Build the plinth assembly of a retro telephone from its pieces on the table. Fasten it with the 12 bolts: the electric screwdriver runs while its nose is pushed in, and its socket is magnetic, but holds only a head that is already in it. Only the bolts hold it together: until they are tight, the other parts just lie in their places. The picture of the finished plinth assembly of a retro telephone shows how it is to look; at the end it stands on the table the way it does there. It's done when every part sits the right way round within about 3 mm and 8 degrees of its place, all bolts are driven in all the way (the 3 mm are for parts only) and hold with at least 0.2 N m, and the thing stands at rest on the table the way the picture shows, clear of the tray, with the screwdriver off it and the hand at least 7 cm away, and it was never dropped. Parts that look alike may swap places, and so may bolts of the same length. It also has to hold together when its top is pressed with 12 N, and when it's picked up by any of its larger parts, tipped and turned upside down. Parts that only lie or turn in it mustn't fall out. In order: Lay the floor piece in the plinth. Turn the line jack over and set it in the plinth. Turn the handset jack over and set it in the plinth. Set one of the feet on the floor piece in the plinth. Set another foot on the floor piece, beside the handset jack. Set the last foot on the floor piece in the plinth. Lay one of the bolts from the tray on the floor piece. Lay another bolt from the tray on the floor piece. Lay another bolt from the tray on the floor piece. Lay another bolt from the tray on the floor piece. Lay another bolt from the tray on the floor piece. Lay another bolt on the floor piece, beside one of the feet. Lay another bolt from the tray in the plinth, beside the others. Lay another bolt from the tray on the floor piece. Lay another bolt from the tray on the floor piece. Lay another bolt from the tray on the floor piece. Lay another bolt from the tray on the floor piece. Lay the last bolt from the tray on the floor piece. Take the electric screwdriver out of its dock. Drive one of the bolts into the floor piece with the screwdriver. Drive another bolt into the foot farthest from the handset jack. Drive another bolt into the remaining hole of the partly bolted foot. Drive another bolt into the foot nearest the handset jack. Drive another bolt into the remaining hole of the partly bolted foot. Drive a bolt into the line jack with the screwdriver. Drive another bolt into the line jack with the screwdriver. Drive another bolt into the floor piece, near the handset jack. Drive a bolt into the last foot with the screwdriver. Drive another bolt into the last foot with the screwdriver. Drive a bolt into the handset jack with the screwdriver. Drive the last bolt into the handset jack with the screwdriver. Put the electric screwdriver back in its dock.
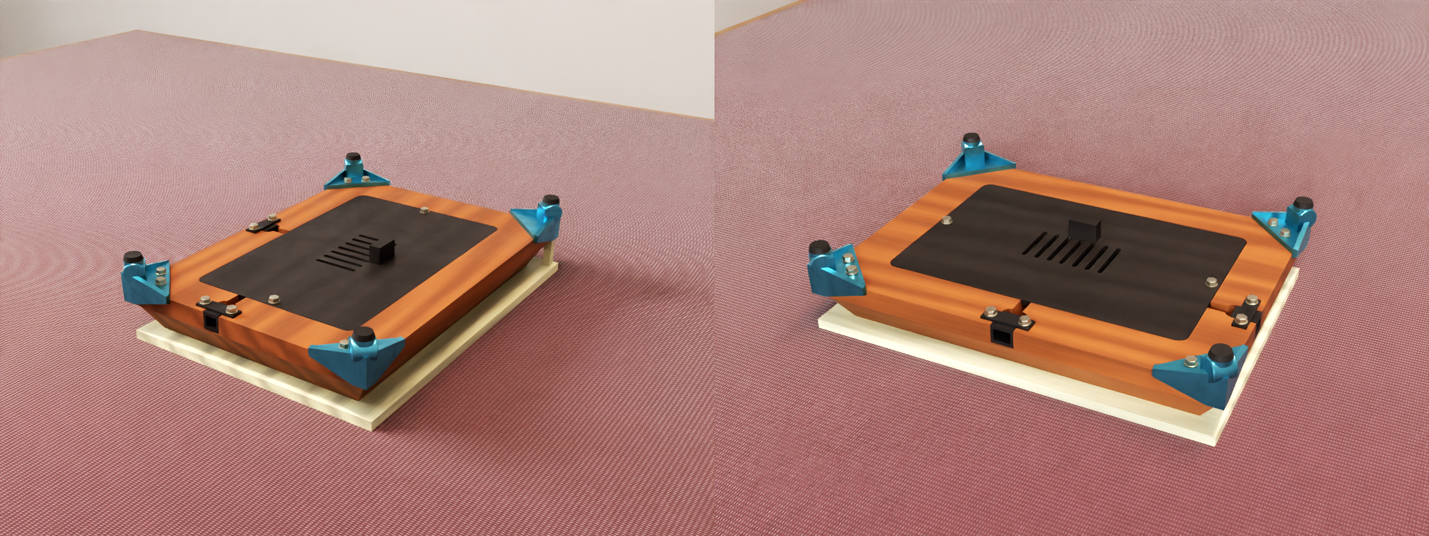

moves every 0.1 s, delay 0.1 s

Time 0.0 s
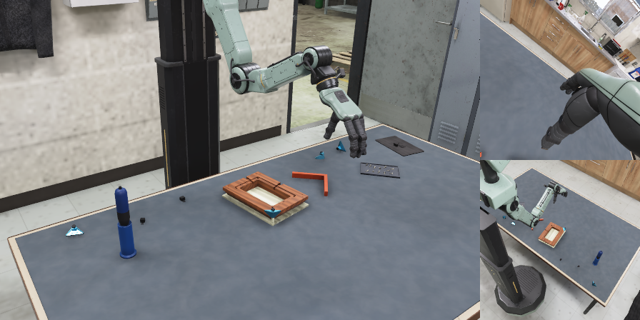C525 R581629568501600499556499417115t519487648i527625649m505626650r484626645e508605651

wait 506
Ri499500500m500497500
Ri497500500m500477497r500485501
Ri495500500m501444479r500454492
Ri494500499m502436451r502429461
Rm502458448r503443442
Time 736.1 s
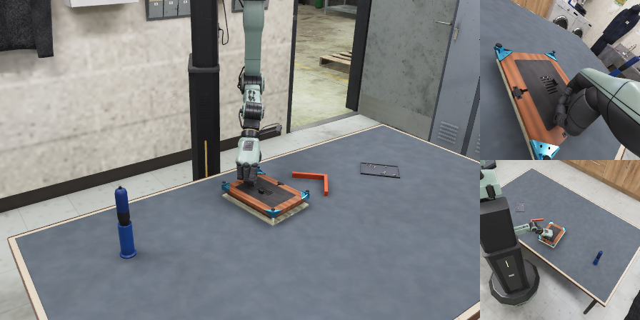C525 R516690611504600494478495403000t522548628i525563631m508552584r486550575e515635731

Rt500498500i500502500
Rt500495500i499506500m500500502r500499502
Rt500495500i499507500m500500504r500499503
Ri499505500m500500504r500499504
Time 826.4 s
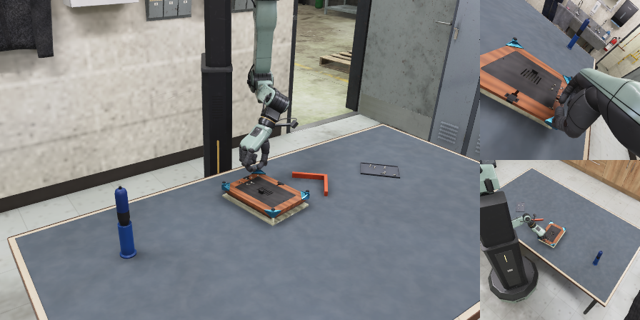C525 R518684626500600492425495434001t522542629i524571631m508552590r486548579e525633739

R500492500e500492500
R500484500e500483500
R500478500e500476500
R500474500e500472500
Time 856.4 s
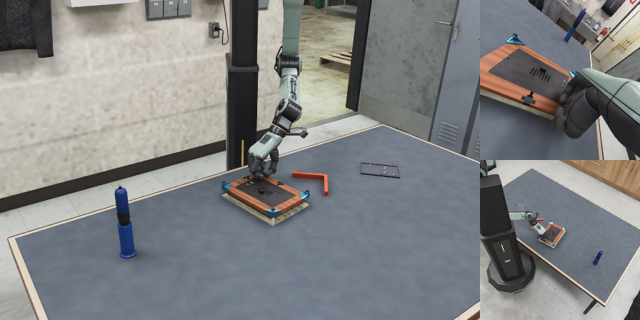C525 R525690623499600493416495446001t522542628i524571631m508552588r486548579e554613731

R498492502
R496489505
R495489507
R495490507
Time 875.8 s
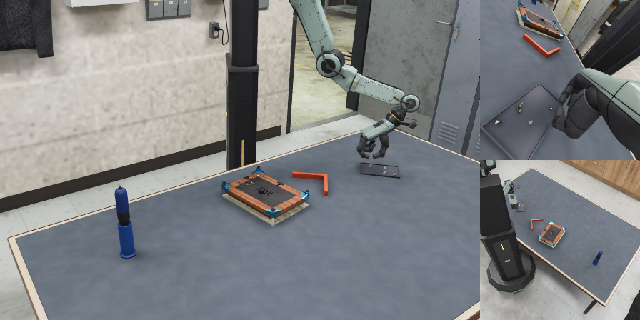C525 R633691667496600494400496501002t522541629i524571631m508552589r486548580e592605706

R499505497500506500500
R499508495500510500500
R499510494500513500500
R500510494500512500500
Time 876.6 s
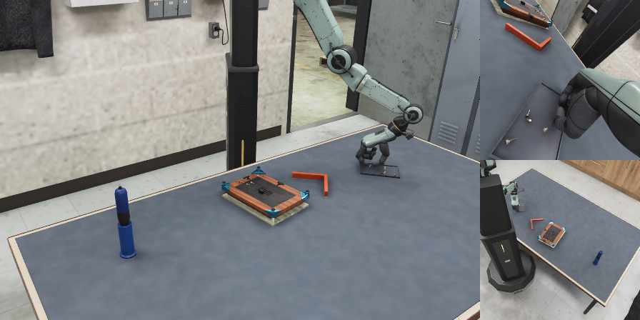C525 R633698664494600496403495524002t522541629i524571631m508552589r486548580e601599698

R500504501
R500502501
Ri500501500
Rt500500501
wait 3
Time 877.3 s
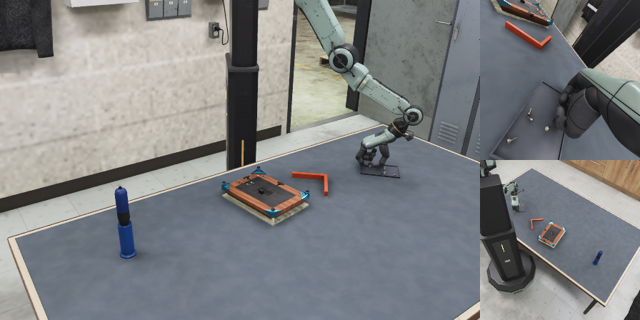C525 R633699664494600495403495524001t522542628i524572630m508552589r486548580e602597697

Ri499500501
Rt500502501i500498501
Rt500504501i500496501
Ri501495500
Rt500503500i501495500
Rt500503500i501495500
Rt500503500i500496500
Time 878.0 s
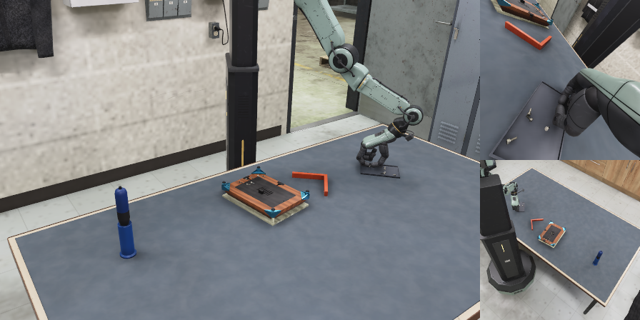C525 R633699664494600495403495524000t522546628i525567630m508552589r486548580e602597697

Rt500503500
Rt500499500i500499500
Rt500500499i500499499m500500498r500500497
Rm500500496r500500496
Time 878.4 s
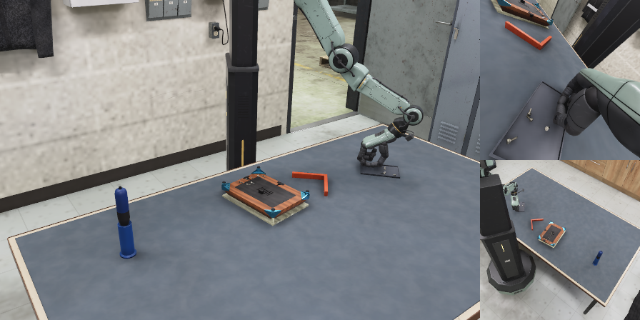C525 R633699664494600495403495524000t522548628i525564630m508552589r486548580e602597697

Rt500502500i500498500
Rm500500496r500501497
R500500500m500500497r500501497
R499498500m500500497
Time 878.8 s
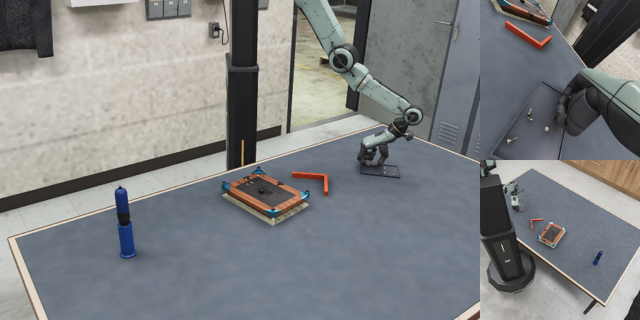C525 R633699664494600496403495524000t522548628i525563630m508552585r486549575e602597697

R499495501
R500493501
R500494501
R500497500
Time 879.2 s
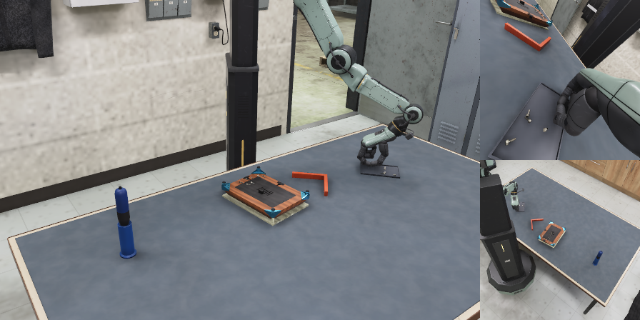C525 R633697664494600496403495524000t522548629i525563631m508552582r486549573e600599698

hold
hold
hold
hold
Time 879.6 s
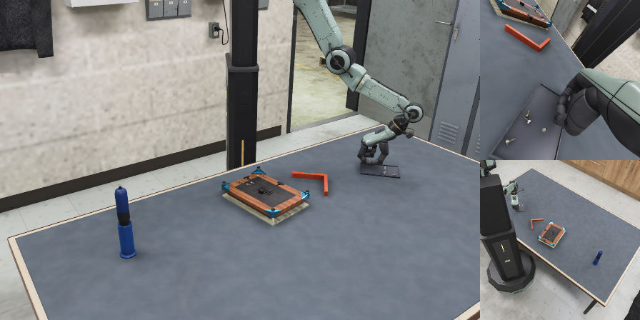C525 R633696664494600496403495524000t522548629i525563631m508552582r486549573e600599698

hold
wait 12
R498499499500499500500
R491493495500497500500t500501499i500499499
R482487491500494500500m500500501
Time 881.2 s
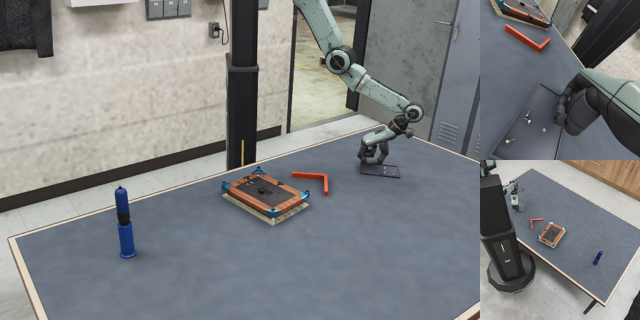C525 R632696664494600496403495524000t522548629i525563631m508552582r486549573e599600698

R473485488500490500500
R466486486500488500500r500500501
R462488484499487500500m500500501
R459489483499485500500
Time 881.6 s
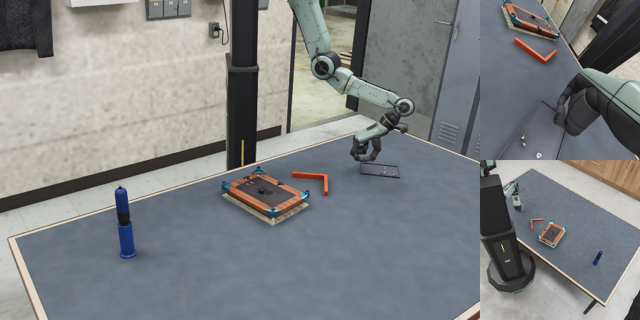C525 R622690659495600496401496511000t522548628i525563630m508552583r486549573e585607704

R457490483499484501500
R456492482499484501500r500500501
R456492481499484501500m500500501
R457492481499484501500
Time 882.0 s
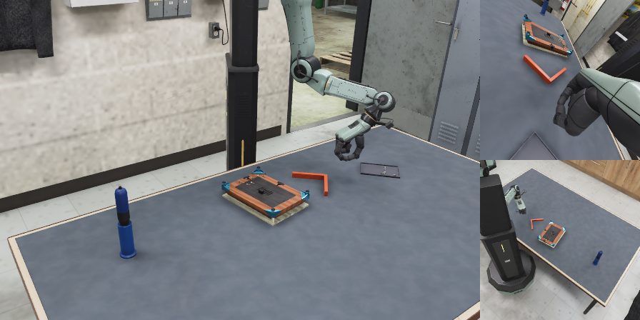C525 R604686651497600495401496487000t522548628i525563630m508552583r486549574e566612712

R458492481498484501500
R457493481498484501500
R456493480499483501500
R454493480499483501500
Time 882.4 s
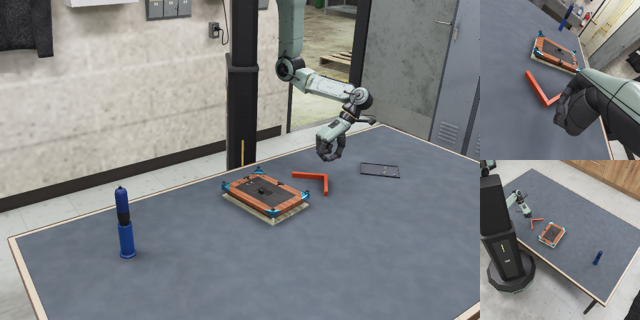C525 R585682643498600494407496464000t522548628i525563630m508552584r486549575e552614722

R455494480498484500500
R458496481498485500500
R460497482498486501500
R463497483498486501500
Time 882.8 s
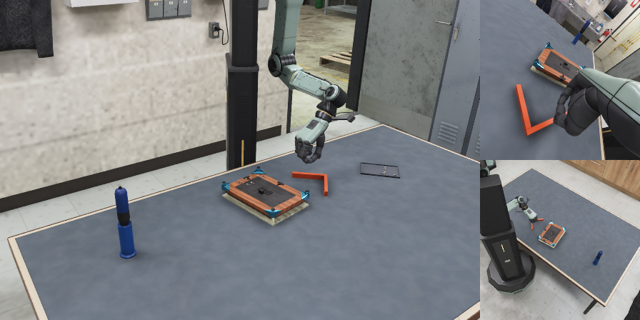C525 R566680634501600494418497442000t522548628i525563630m508552584r486549575e546613734

R465496483498487501500
R465497483498487501500
R465499483499487501500
R465500484499488501500
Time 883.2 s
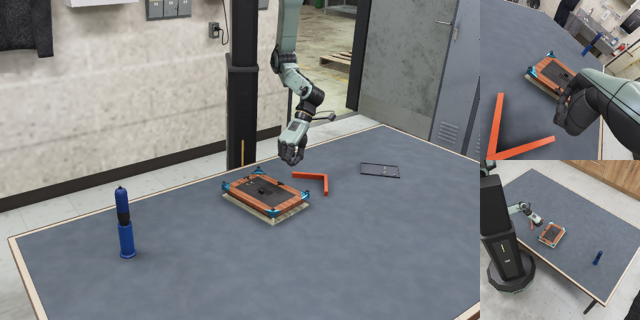C525 R551678626502600494432496427000t522548628i525563630m508552584r486549575e549612740

R465500485498488501500
R465500485498488501500
R465501484499488501500
R465503484499487501500
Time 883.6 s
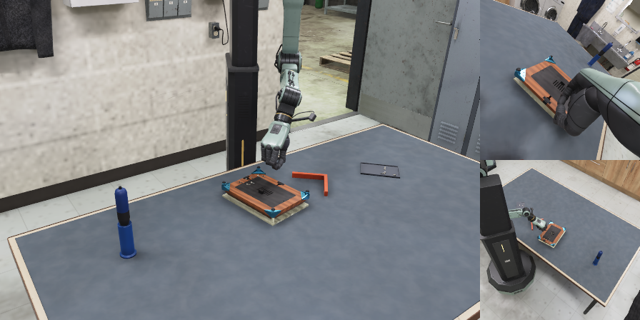C525 R536679620503600493447496415000t522548628i525563630m508552584r486549575e555612737

R467505485499488501500
R474509488499491501500
R483509492500494501500
R492505497
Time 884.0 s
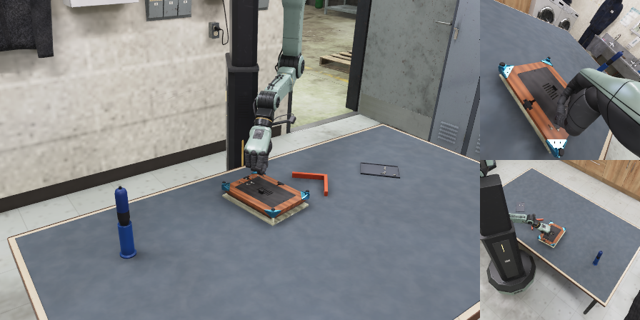C525 R522681614504600493463495407000t522548628i525563630m508552584r486549575e555613728

hold
hold
hold
hold
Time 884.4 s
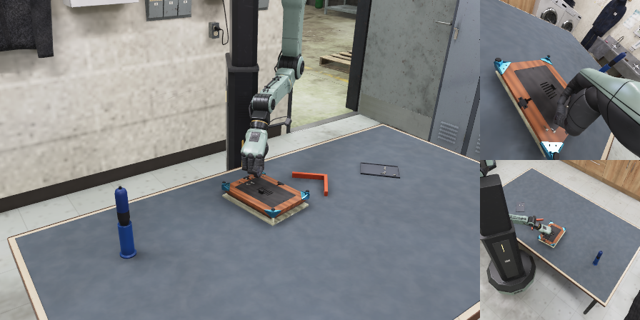C525 R520683613503600494465495406000t522548628i525563630m508552584r486549575e555613726

hold
hold
hold
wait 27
R500505500
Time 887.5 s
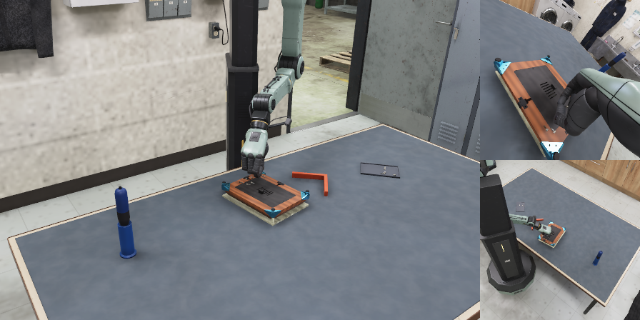C525 R520683613503600493465495407000t522548628i525563630m508552584r486549575e555613726

R500514500
R499516500
R499511501
R499507501
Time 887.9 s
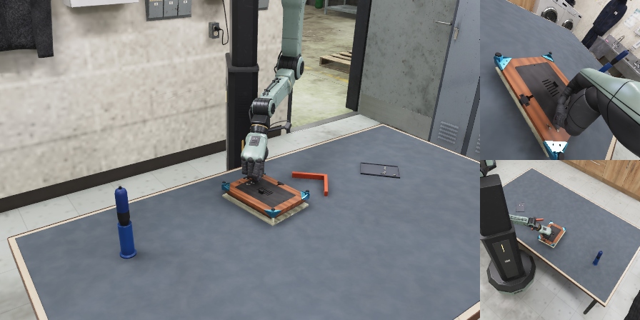C525 R520687613503600494465495407000t522548628i525563630m508552584r486549575e554614725

R499506501
R499504500
hold
hold
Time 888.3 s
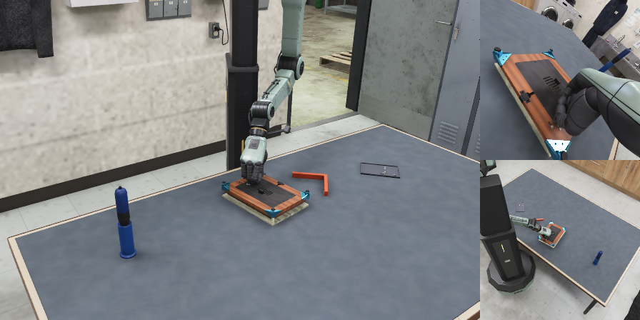C525 R520690613503600494465495407000t522548628i525563630m508552584r486549575e554614724

hold
hold
hold
hold
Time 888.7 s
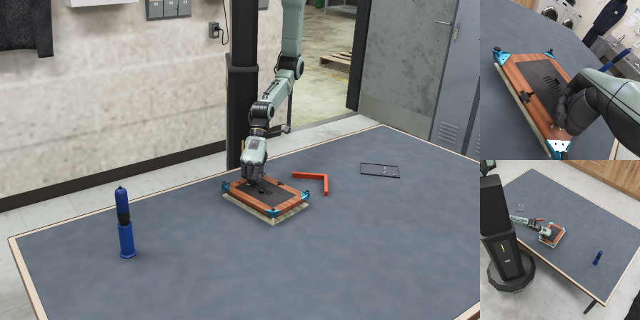C525 R520690613503600493465495407000t522548628i525563630m508552584r486549575e554614724

Rt500499500i500501500
hold
Rt500498500
Rt500497500i499505500m500500502r500500501
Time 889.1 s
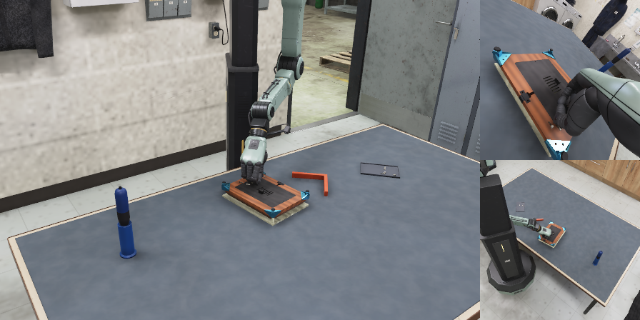C525 R520690613503600493465495407000t522547628i525563630m508552584r486549575e554614724

Rt500494500i499507500m500500503r500499503
Rt500496500i499506500m500500504r500499504
hold
hold
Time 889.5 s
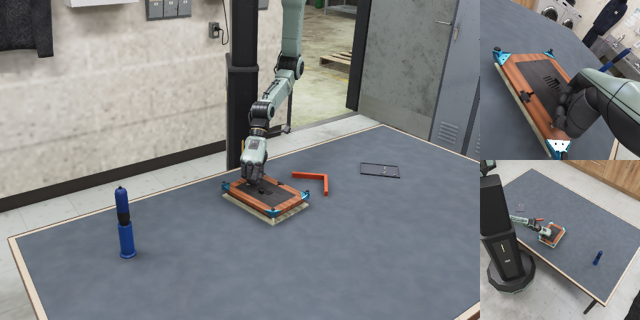C525 R520690613503600493465495407000t522542628i524570630m508552587r486548578e554614724

Rm500500501
R500497500
R499493500
R496490501
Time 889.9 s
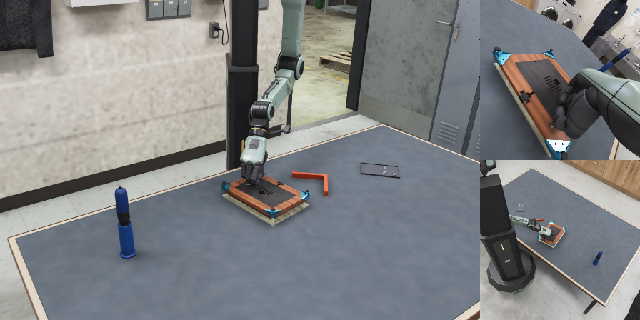C525 R520690613503600493465495407001t522542628i524571630m508552589r486548579e554614724

R493489503
R492489503
R492491503
R494495502
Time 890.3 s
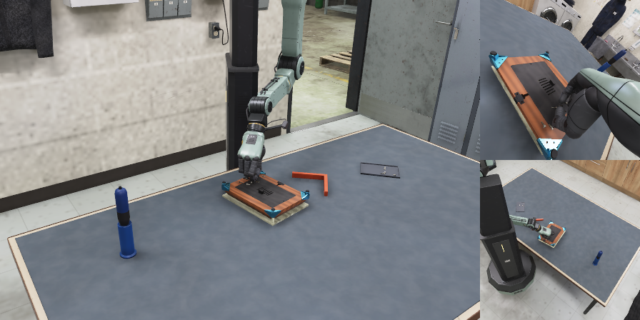C525 R517685614503600493465495407001t522542628i524571630m508552589r486548579e555614725

hold
hold
R500500500
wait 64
R502499501
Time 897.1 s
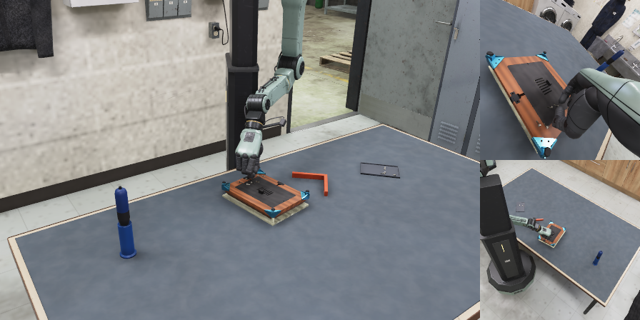C525 R515684615503600493465495407001t522542628i524571630m508552589r486548579e555614725

R509494503500498499500
R520489506500495500500
R534488510500491500500
R544491515500488500500
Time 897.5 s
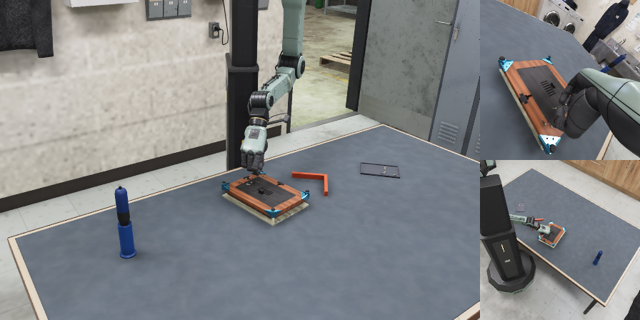C525 R522680617503600494470495405001t522542628i524571630m508552589r486548579e556613728

R548494516500487500500
R550496516500487499500
R550498515500487499500
R550499514500487499500
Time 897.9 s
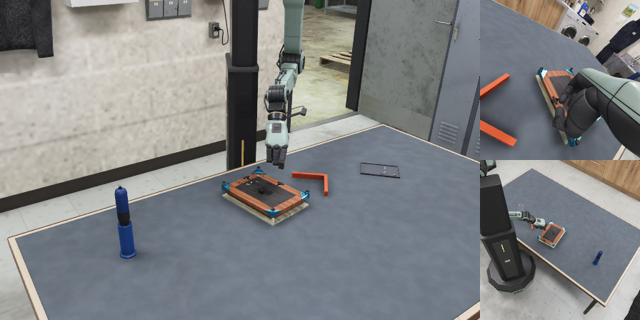C525 R543678624504600494489495401001t522542628i524571630m508552589r486548579e557612739

R551501515500487498500
R551502516500487498500
R550502516500487499500
R550502515500487499500
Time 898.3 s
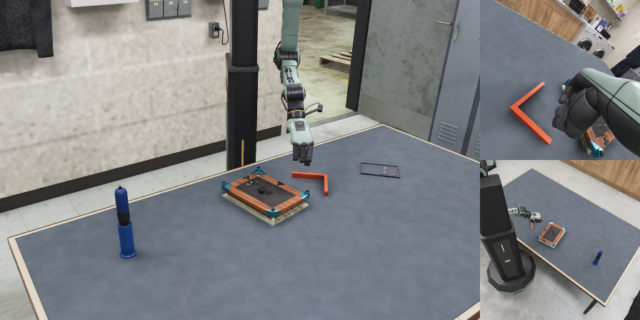C525 R566678631505600495508495400001t522542628i524571630m508552589r486548579e553610747

R550502515500486498500
R551502515500486498500
R551504515500487498500
R551506515501487499500
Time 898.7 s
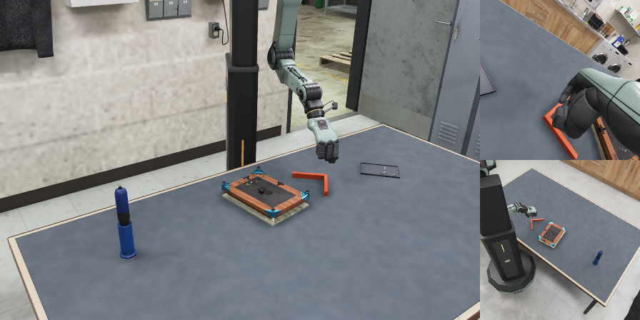C525 R588679638506600496528495404001t522542628i524571630m508552589r486548579e546610748

R551506515501487499500
R551506514500487498500
R550506515500487498500
R549506515501487499500
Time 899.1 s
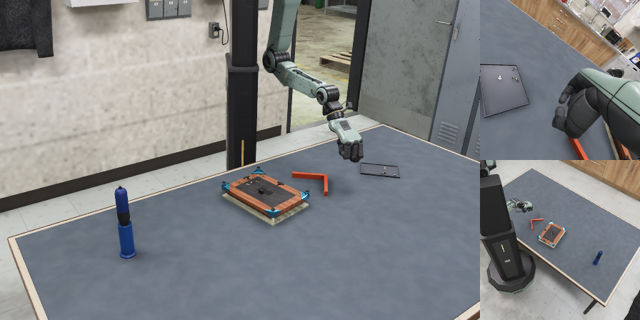C525 R610682644506600497546495411001t522542628i524571630m508552589r486548579e541611741

R550507516501486499500
R551509516501487498500
R549511515501488499500
R545512514500488499500
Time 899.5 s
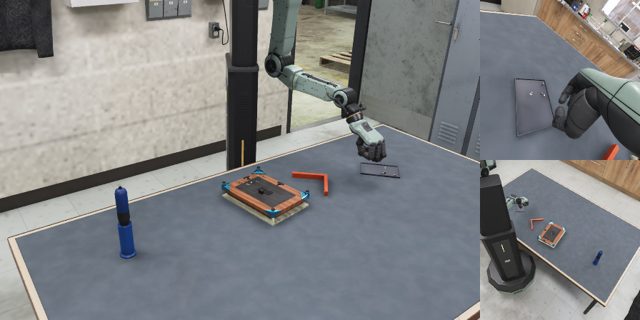C525 R631685652507600499562495422001t522542628i524571630m508552589r486548579e543613732

R535513510500491499500
R522513505501494499500
R510508502
hold
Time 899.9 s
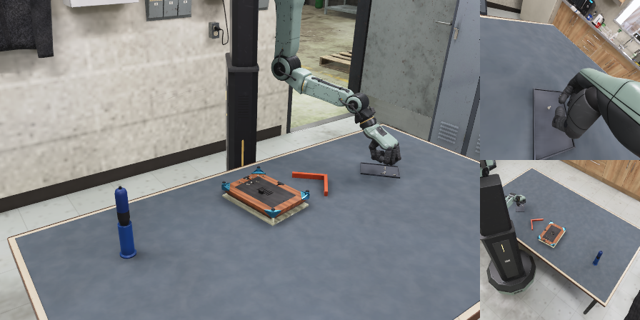C525 R644691656506600500571496430001t522542628i524571630m508552589r486548579e550613724

R500500500
R500500500500500499500
hold
hold
